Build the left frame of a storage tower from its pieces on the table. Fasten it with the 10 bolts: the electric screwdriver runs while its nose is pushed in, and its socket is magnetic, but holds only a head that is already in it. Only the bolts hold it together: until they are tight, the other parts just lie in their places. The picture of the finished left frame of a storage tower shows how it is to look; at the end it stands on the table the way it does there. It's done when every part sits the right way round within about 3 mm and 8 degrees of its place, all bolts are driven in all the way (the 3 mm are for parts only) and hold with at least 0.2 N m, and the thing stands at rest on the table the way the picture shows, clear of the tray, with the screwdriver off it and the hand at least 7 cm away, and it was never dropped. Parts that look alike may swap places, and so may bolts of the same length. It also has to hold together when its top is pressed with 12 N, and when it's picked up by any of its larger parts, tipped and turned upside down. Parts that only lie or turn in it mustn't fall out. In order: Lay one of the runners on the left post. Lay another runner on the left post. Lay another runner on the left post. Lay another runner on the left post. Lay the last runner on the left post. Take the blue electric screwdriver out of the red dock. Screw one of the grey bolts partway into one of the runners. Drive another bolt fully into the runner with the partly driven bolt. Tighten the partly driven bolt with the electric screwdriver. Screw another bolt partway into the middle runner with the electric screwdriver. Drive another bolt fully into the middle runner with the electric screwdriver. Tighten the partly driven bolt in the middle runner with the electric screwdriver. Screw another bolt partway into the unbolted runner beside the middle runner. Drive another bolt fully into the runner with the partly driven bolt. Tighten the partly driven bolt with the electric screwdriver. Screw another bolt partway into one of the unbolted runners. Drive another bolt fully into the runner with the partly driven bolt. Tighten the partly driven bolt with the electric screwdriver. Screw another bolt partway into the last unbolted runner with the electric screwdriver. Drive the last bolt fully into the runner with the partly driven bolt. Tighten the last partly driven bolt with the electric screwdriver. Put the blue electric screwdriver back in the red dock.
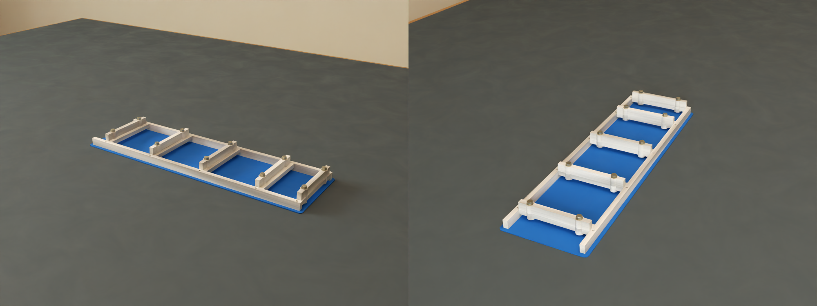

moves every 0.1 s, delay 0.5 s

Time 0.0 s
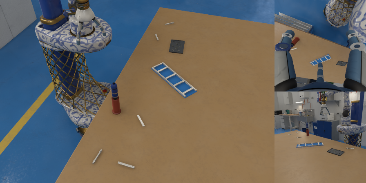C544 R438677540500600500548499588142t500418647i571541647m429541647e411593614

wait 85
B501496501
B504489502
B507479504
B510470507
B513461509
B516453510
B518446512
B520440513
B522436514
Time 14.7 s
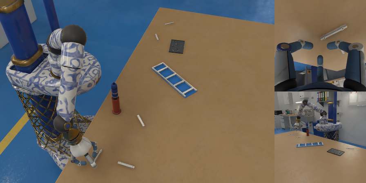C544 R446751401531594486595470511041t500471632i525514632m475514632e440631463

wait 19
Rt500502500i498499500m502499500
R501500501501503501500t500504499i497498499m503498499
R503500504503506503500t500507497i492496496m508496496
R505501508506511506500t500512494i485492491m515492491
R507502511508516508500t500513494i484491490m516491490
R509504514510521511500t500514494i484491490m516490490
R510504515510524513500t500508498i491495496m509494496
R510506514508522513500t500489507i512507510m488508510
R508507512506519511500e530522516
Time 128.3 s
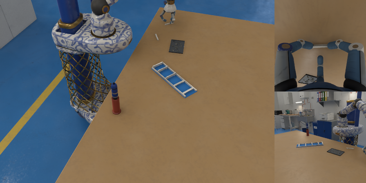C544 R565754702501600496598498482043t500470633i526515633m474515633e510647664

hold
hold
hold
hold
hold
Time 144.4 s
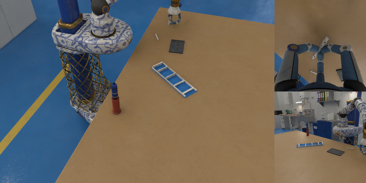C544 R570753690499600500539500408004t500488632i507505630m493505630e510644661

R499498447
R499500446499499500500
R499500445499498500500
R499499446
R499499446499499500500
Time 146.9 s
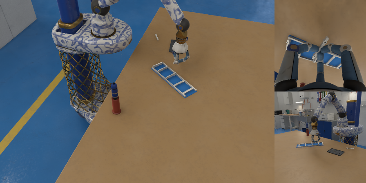C544 R564744562502600497551497414004t500488632i508505630m493505630e512626593

R499515480
R499512490
R500508496
R501504499
hold
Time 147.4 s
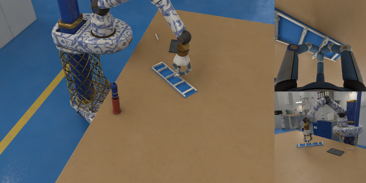C544 R563748537502600496553496415004t500488632i508505630m493505630e512635578

R500500500500499500500
hold
hold
hold
Ri500495499
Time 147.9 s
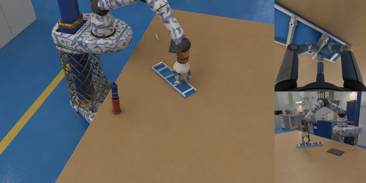C544 R562754531503600496554495416004t500488632i508505630m493505630e513640574

hold
hold
hold
hold
hold
R499502500
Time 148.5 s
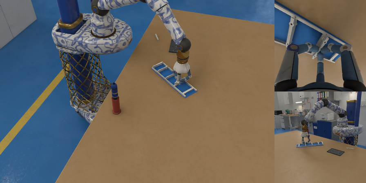C544 R562754531503600496554495416004t500488632i508505630m493505630e513640574

R498503499
R498505498499499501500
R499505498
R499505499
R499503499
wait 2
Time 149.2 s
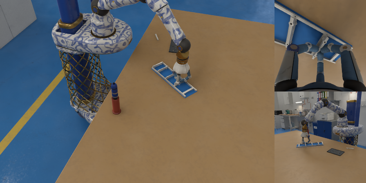C544 R562755530503600496554495416004t500487632i508505630m493505630e513640574

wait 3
R500500500
R500501500
hold
R500501500
R500501500
R500501500
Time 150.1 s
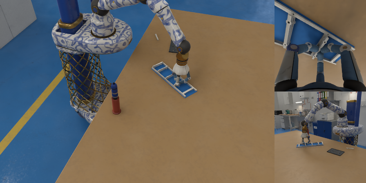C544 R562757530502600495555495417004t500487632i508505630m493505630e514642573

R500501500
R500501501
R500500500
hold
hold
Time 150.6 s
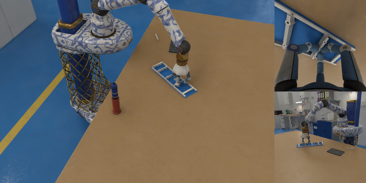C544 R562757530502600495555495417004t500487632i508505630m493505630e514642573

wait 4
Rt500503498i500498499m500497499
R499500501t500501500i500499500m500499500
Rt500499500i501500500m499500500
Rt500498500i502501500m498501500
Rt500497500i503501500m497501500
Rt500497500i503501500m497502500
Rt500495500i506503501m494503501
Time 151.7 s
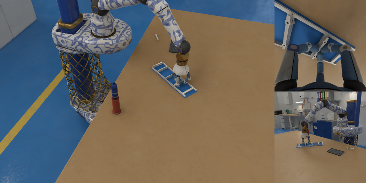C544 R562757530502600495555495417004t500487632i508505630m493505630e514642573

Rt500494501
Ri504502502m495502502
Rt500500501i503501501
R500499500i502501501
Rt500502500
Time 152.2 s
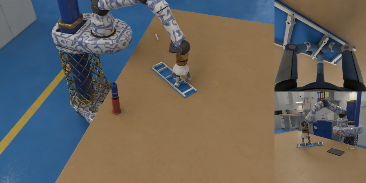C544 R561757530502600495555495417011t500484632i511506630m489507630e514642573

R500497500
R500495500
R500493499
R500492499
R500491499
R500490500
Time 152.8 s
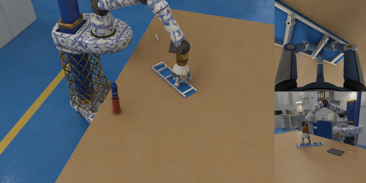C544 R562757530502600495555495417021t500481633i516509632m484509632e514642573

R500492500
hold
hold
hold
hold
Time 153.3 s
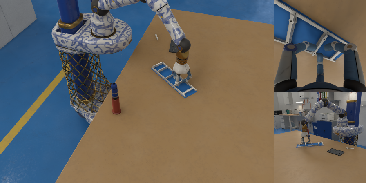C544 R562754530502600495555495417021t500481633i516509632m484509632e513640574

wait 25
R500499501t500497500i502501500m497502500
R499496506500498500500t500492500i507504500m492505500
R498493512500495500500t500498500i502501500m498501500
R496488522500491501500t500495500i505503500m495503500
R494485530500487501500t500495500i505503500m495503500
R491485540500483501500
R489489547501481502500t500497500
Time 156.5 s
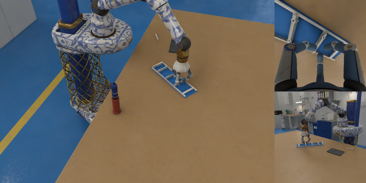C544 R562752530502600495555495417023t500480633i517510632m483510632e513639574

R490494551501480502500
R491498552501480502500
R492499552501480502500
R491499551501480502500
R490499551501480501500
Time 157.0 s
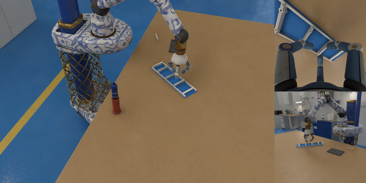C544 R559746543502600495570495428040t500472633i524514632m475514633e510629581

R489499552501480501500
R490500554501480502500
R490500554501480502500
R489500554501480501500
R488500552501480501500
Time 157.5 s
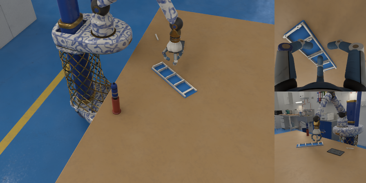C544 R555744569502600496591497458043t500471633i525515632m474515633e507619592

R488500551501480501500
R489500551501480501500
R489500551501480501500
R489501551501480501500
R490504550501480501500
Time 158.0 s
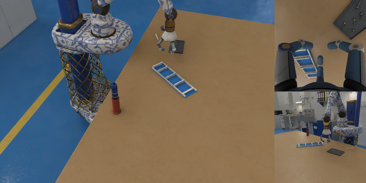C544 R550744597501600498600499493043t500471633i525515632m474515633e505614604

R490508548501481501500
R491512543501482501500
R493513537501484500500
R495511526501489500500
R497508517501493500500
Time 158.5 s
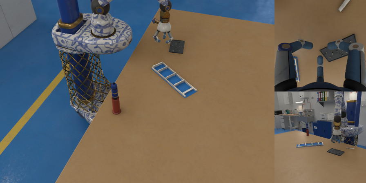C544 R545744624500600499596500529043t500471633i525515632m474515633e504613615

R498504508
hold
hold
R500500499
hold
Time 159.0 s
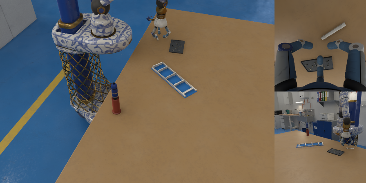C544 R541750644500600500583501556043t500471633i525515632m474515633e507617626

hold
hold
hold
hold
hold
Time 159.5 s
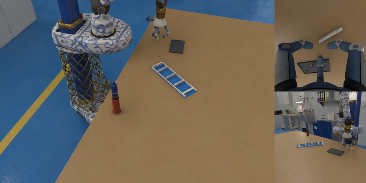C544 R541751646499600500581500558043t500471633i525515632m474515633e508618627

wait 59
R500500500500499500500
R499500501500497500500
R498501504500493500500
R497502507500487500500
R495503510500481500500
R493504513500477500500
R493504515500474500500
R494505513500476500500
R496506510500481500500
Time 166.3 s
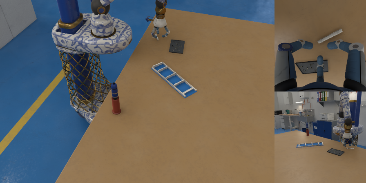C544 R541751647499600500577500564043t500471633i525515632m474515633e508618627

R497508507500488500500
R498509505500493500500
R499509502
R500508501
R500507500
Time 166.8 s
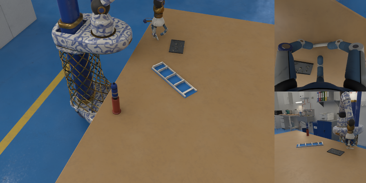C544 R538753653499600500548500588043t500471633i525515632m474515633e509620629

hold
R501501499
hold
R500500500
hold
